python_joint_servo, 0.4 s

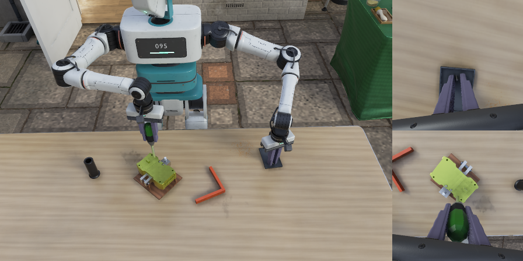R joints 98 20 -91 93 -82 92 83, 448 -45 208, -2 0 -100, -16 -99 0, 32. L joints 58 71 -75 88 -99 74 -143, 435 466 15, 0 0 -100, 35 -94 0, 13. Torso joints 350. Base. Camera 1278 155 1173, -67 -2 -75, 1 100 -3
right.servo_j([1.714, 0.343, -1.588, 1.618, -1.423, 1.603, 1.441])
right.gripper.move(0.032)
left.servo_j([1.020, 1.245, -1.312, 1.530, -1.734, 1.299, -2.501])
left.gripper.move(0.013)
torso.move(0.350)
base.move(0.000, 0.000, 0.000)

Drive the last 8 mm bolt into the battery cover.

right.servo_j([1.712, 0.343, -1.589, 1.619, -1.426, 1.600, 1.441])
right.gripper.move(0.000)
left.servo_j([1.019, 1.243, -1.312, 1.525, -1.733, 1.296, -2.505])
left.gripper.move(0.011)
